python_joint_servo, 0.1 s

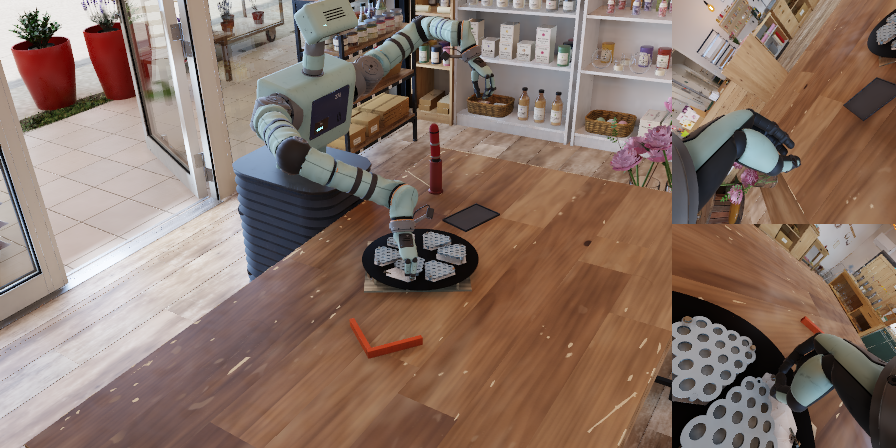R joints 89 61 -97 86 82 -83 134, 611 -329 40, -2 3 -100, 61 -79 -3, 0, tips 15 32 90, 16 46 92, 5 36 55. L joints 58 106 -28 121 115 -76 55, 469 332 295, 0 1 -100, -98 18 0, 10, tips 13 -27 105, 18 -51 105, 3 -50 105. Torso joints 186. Base. Camera 1396 -1573 1007, -55 68 -48, 80 60 -7
right.servo_j([1.556, 1.067, -1.692, 1.504, 1.423, -1.451, 2.344])
right.gripper.move(0.000)
right.move_thumb(0.015, 0.032, 0.090)
right.move_index(0.016, 0.046, 0.092)
right.move_middle(0.005, 0.036, 0.055)
left.servo_j([1.010, 1.843, -0.485, 2.120, 2.000, -1.326, 0.952])
left.gripper.move(0.010)
left.move_thumb(0.013, -0.027, 0.105)
left.move_index(0.018, -0.051, 0.105)
left.move_middle(0.003, -0.050, 0.105)
torso.move(0.186)
base.move(0.000, 0.000, 0.000)

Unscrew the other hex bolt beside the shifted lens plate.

right.servo_j([1.549, 1.080, -1.686, 1.520, 1.392, -1.416, 2.291])
right.move_thumb(0.015, 0.035, 0.089)
right.move_index(0.016, 0.041, 0.090)
right.move_middle(0.005, 0.037, 0.054)
left.servo_j([1.010, 1.843, -0.485, 2.119, 2.001, -1.325, 0.951])
left.move_thumb(0.013, -0.028, 0.105)
